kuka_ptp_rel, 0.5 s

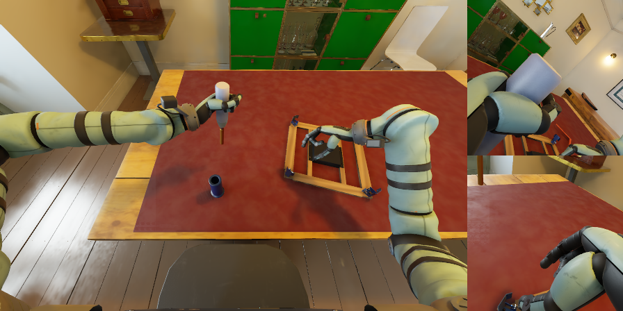R joints 25 38 12 115 116 -114 48, 445 -236 146, -25 44 -86, 87 49 0, 24, tips 13 14 104, 13 65 105, 5 36 62. L joints 81 63 -78 120 114 16 50, 473 -20 289, -24 -97 0, -97 24 0, 0, tips 29 -55 86, 16 -30 60, 5 -28 59. Torso joints 194. Base. Head 0 46. Camera 169 5 540, 55 0 -84, 0 -100 0

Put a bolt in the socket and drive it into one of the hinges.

R: PTP_REL {A1 0.08, A2 0.00, A3 -0.14, A4 0.12, A5 -0.10, A6 0.02, A7 0.18}
R: GRIP(24.0)
L: PTP_REL {A1 -0.41, A2 0.12, A3 0.41, A4 0.02, A5 -0.40, A6 -0.26, A7 0.39}
SET_base({forward 0.0, left -87.8, turn_left 0.01})
